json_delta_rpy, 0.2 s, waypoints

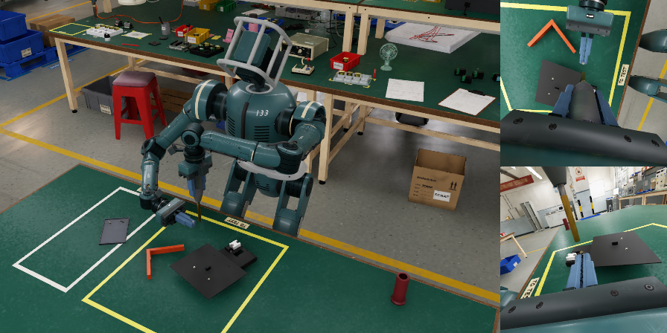R 452 -45 101, 9 99 -10, 100 -10 -2, 2. L 451 -8 258, 0 -1 -100, -98 18 0, 37. Base. Camera 1550 816 1202, -74 -42 -53, -49 87 -1

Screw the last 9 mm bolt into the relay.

{"right": {"position": {"x": -2.8, "y": 18.3, "z": 0.0}, "rotation": {"roll": 4.9, "pitch": -1.4, "yaw": -0.1}, "grip": 0.00}, "left": {"position": {"x": 0.1, "y": 0.2, "z": 0.5}, "grip": 0.00}, "base": {"forward": 0.0, "left": 0.2, "turn_left": 0.0}}
